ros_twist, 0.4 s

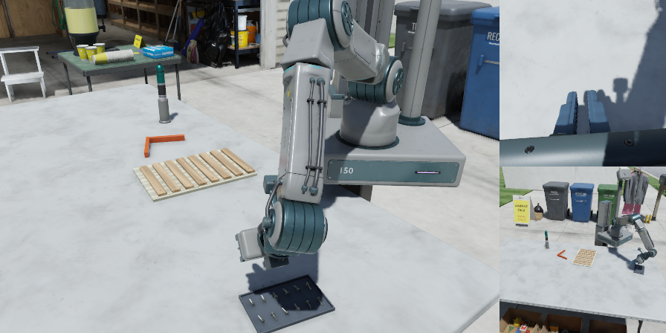R 466 -275 70, -67 -26 -70, -37 93 0, 12. Base. Camera 1093 -253 556, -89 -5 -44, -6 100 0

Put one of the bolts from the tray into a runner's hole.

twist: {linear: {x: 0.156, y: 0.042, z: -0.059}, angular: {x: -0.08, y: 0.22, z: -0.04}}
gripper: {position: 0.012}
cmd_vel: {linear: {x: 0.000, y: 0.000}, angular: {z: 0.000}}
